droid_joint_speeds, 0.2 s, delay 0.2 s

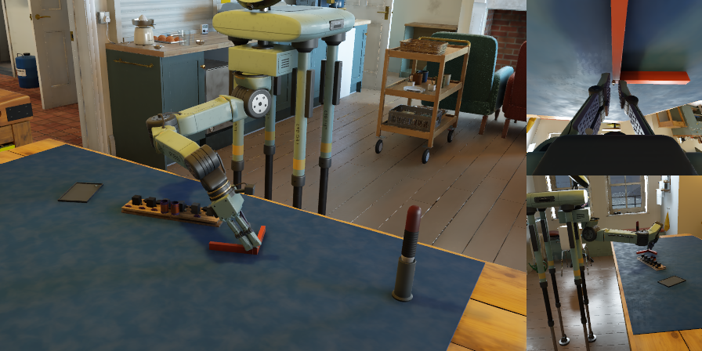R joints 22 82 -85 85 -73 73 -52, 714 327 42, -20 49 -85, -92 -39 0, 13. Torso joints 616. Base. Camera 1727 980 707, -79 -49 -37, -53 85 2

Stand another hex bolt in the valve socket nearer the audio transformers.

[0.10, -0.57, 0.27, -0.29, 0.48, 0.05, -0.70, 0.90, 0.001, 0.000, 0.000, 0.00]
